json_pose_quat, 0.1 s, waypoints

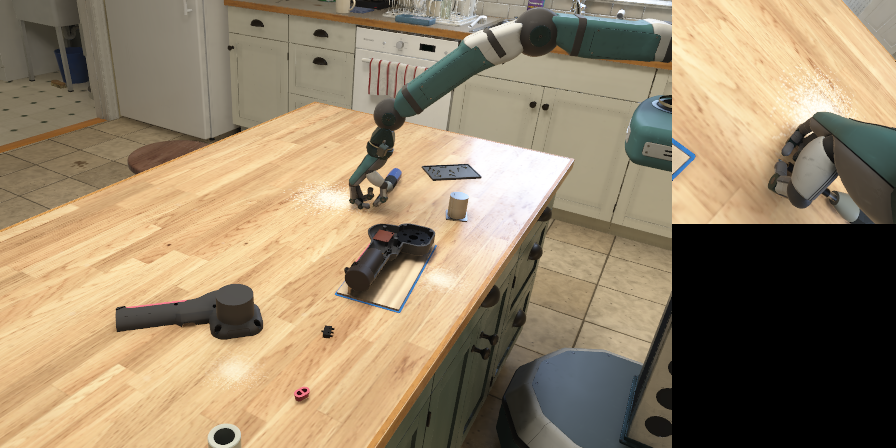R 651 270 10, -45 0 -90, 89 12 -44, 4, tips 18 33 106, 19 60 108, 7 44 72. Base. Camera 85 1429 653, 44 -76 -47, -85 -52 4
{"arm": {"position": [0.651, 0.270, 0.010], "rotation": [0.172, -0.647, -0.728, 0.151], "gripper": 0.004, "thumb": [0.018, 0.033, 0.106], "index": [0.019, 0.060, 0.108], "middle": [0.007, 0.044, 0.072]}, "base": [0.000, 0.000, 0.000]}

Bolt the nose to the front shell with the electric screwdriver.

{"arm": {"position": [0.652, 0.269, 0.011], "rotation": [0.172, -0.650, -0.726, 0.147], "index": [0.018, 0.061, 0.108], "middle": [0.007, 0.044, 0.074]}, "base": [0.000, 0.000, 0.001]}
